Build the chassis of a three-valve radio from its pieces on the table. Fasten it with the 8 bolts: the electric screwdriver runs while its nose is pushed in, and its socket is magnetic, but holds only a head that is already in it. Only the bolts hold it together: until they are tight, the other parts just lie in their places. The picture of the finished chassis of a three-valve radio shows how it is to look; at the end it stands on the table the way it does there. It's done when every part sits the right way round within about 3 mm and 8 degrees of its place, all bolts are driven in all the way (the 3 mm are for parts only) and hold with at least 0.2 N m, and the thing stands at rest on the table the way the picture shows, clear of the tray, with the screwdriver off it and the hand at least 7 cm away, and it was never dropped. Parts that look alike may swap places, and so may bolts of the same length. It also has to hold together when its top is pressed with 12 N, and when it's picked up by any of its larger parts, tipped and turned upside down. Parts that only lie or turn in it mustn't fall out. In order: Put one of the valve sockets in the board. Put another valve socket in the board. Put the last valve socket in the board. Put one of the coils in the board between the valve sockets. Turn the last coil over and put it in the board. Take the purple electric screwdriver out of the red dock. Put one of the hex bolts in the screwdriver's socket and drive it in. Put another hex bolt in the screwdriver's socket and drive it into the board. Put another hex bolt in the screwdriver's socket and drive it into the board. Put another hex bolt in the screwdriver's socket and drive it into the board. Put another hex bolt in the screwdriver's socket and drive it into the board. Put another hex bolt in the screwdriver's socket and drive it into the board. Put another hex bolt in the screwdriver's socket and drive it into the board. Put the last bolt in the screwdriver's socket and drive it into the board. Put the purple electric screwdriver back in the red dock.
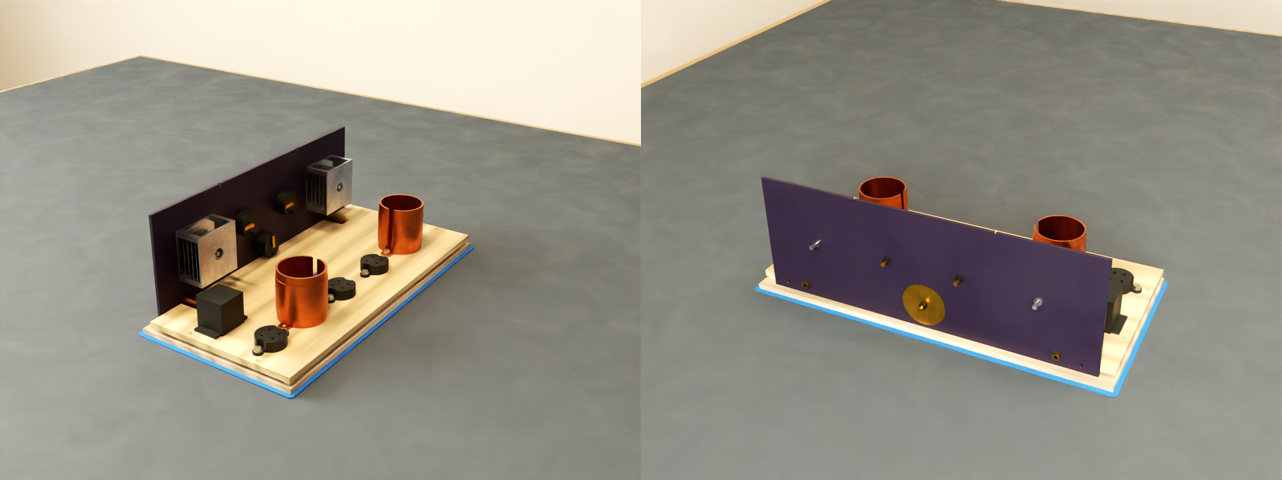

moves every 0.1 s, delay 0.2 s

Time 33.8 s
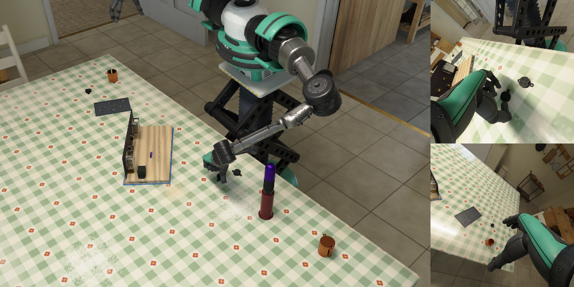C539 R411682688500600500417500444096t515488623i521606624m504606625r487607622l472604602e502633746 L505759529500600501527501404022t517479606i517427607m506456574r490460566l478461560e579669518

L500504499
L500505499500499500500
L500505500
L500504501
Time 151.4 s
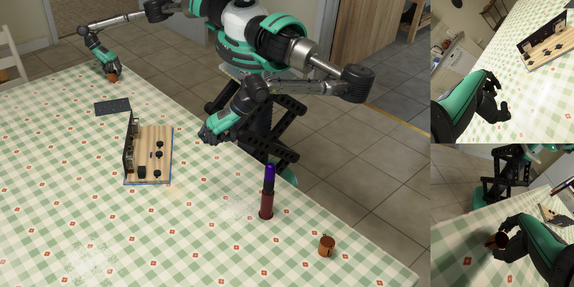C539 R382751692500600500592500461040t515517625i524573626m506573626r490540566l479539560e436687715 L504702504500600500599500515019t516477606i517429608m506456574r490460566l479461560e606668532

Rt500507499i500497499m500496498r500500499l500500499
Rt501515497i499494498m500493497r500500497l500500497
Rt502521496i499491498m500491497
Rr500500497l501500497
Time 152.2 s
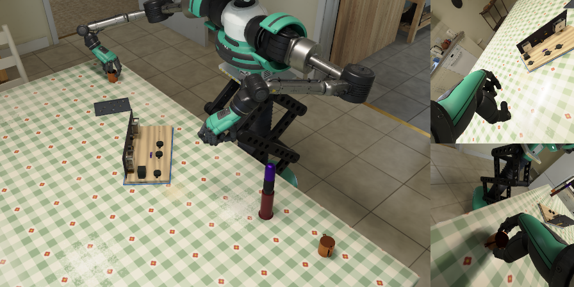C539 R382751692500600500592500461037t515519625i524571625m506571625r490541561l480540555e436687715 L504702504500600500599500515019t516477606i517429608m506456574r490460566l479461560e606668532

Rr500500497l500500498
Rl500501498
Rr500501498
Rl500501499
Rr499501499
Rr499501499l499501499
hold
Rr500501499
Rr500501499
hold
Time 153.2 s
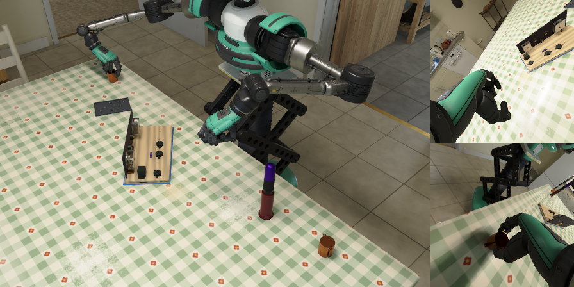C539 R382751692500600500592500461037t515519625i524571625m506571625r490543556l478542551e436687715 L504702504500600500599500515019t516477606i517429608m506456574r490460566l479461560e606668532

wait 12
R500498500
R501490500i498490498
R501480498
R504467491500501500500
R507458483m500491498
R510453478500501500500
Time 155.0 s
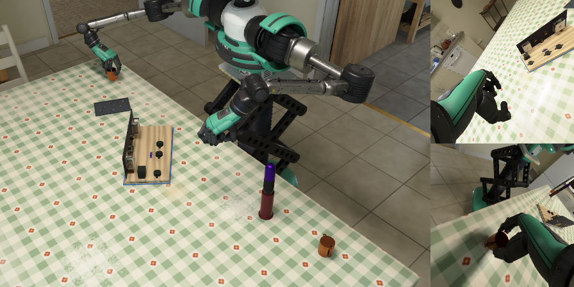C539 R383746691500600500592500461037t515519625i523571625m506571625r490543556l478542551e437684717 L504702504500600500599500515019t516477606i517429608m506456574r490460566l479461560e606668532

R510453476500501500500
R511455473500502499500
R513457471e498488501
R516465465499502500500
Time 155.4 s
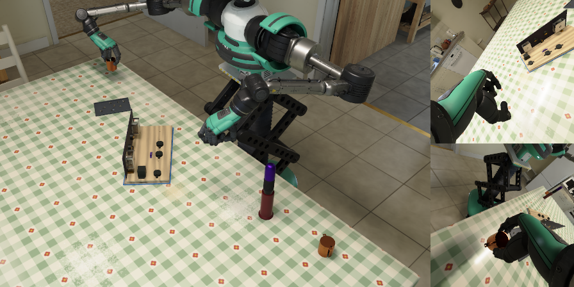C539 R387727682499600501591501459037t515519625i523571625m506571626r490543556l478542551e437680720 L504702504500600500599500515019t516477606i517429608m506456574r490460566l479461560e606668532

R519474459499503500500
R521486454500503499500
R521494451500503499500
R520499450499503500500
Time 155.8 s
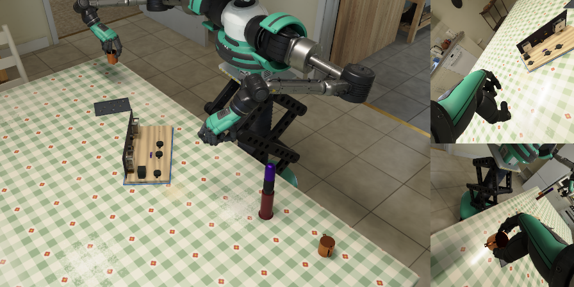C539 R394713666499600500590501456037t515519625i523571625m506571626r490543556l478542551e436678719 L504702504500600500599500515019t516477606i517429608m506456574r490460566l479461560e606668532

R520500449499503500500
R521500449499503500500e491507481
R521500450499503500500
R522499450499503500500
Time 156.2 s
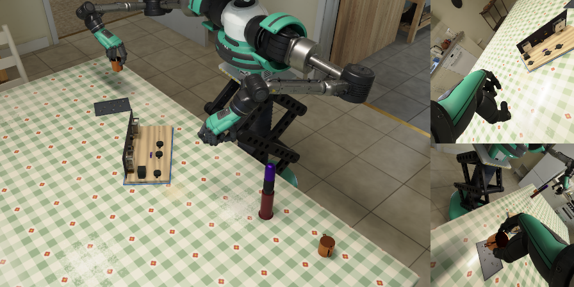C539 R403713645500600501588501452037t515519625i523571625m506571626r490543556l478542551e433682712 L504702504500600500599500515019t516477606i517429608m506456574r490460566l479461560e606668532

R522500450499503500500
R522499450499503500500
R522499451500503500500
R522499451500503500500e493504468
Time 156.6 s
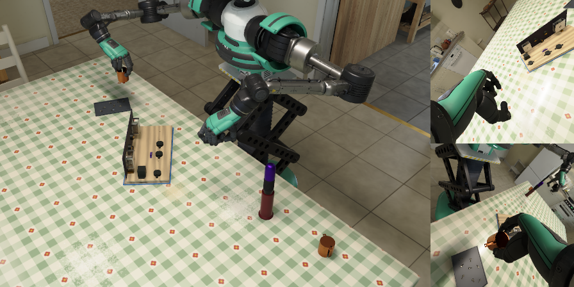C539 R412713625500600501586501448037t515519625i523571625m506571626r490543556l478542551e430686701 L504702504500600500599500515019t516477606i517429608m506456574r490460566l479461560e606668532

R521499450499503500500
R520499450i499490498
R521500450499502500500
R521500450499503500500
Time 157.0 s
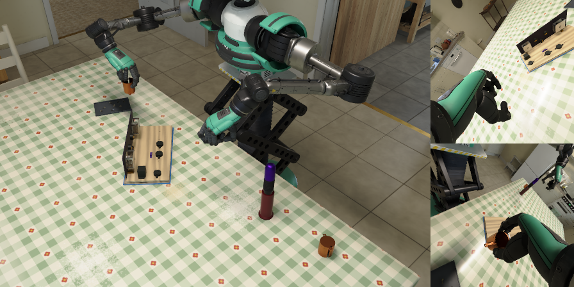C539 R422713604500600501584500445037t515519625i523571625m506571626r490543556l478542551e427688686 L504702503500600500599500515019t516477606i517429608m506456574r490460566l479461560e606668532

R521500451499504501500
R522500451499503501500t500520496e503497461
R522500450500503500500
R521502450500503500500
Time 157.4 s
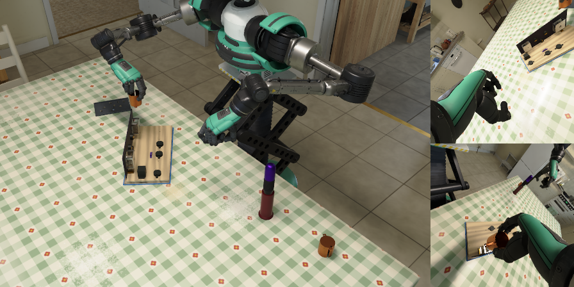C539 R431713583500600500581500442037t515519625i523571625m506571626r490543556l478542551e428688669 L504702503500600500599500515019t516477606i517429608m506456574r490460566l479461560e606668532

R520507451499503500500m500490497
R519516456499503501500t502520496
R517526461
R515534466499502500500
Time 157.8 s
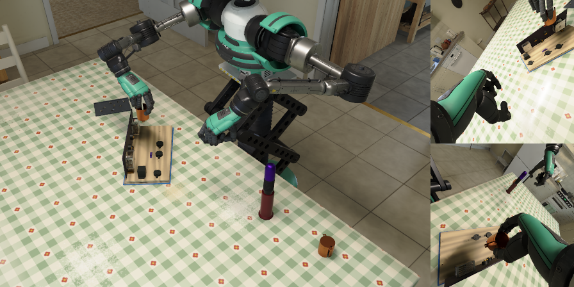C539 R441717560500600501579500438037t514519625i523571625m506571626r490543556l478542551e433687652 L504702503500600500599500515019t516477606i517429608m506456574r490460566l479461560e606668532

R513538470499502500500
R510538475499502501500e514508481
R508534479
R506529484
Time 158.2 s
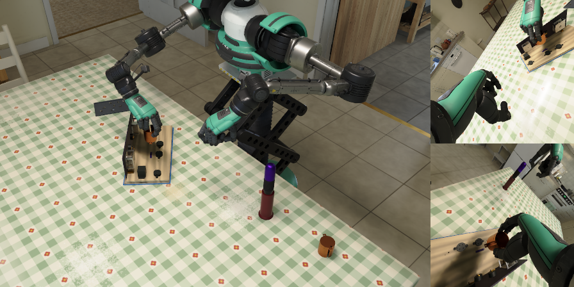C539 R447730548501600501577500436037t514519625i523571625m506571626r490543556l478542551e440691641 L504702503500600500599500515019t516477606i517429608m506456574r490460566l479461560e606668532

R504526489499501500500
R502521495
R500516499
R500508500
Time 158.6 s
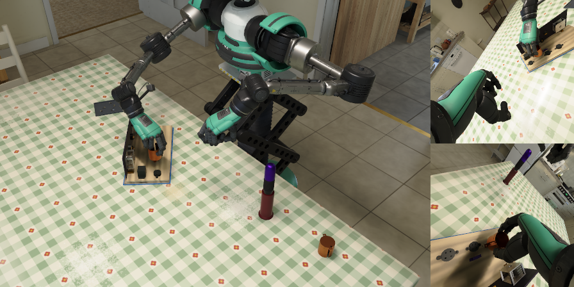C539 R449742542500600501576500435037t514519625i523571625m506571626r490543556l478542551e445693636 L504702503500600500599500515019t516477606i517429608m506456574r490460566l479461560e606668532

Rt503520496
hold
hold
hold
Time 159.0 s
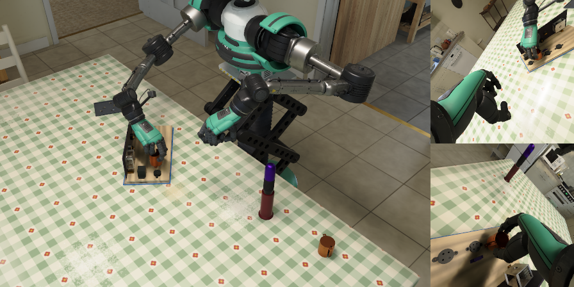C539 R449745542500600500576500435037t515519625i524571626m506571626r490543556l478542551e446694636 L504702503500600500599500515019t516477606i517429608m506456574r490460566l479461560e606668532

hold
hold
Rt501520496
hold
hold
hold
R500500500t501520495
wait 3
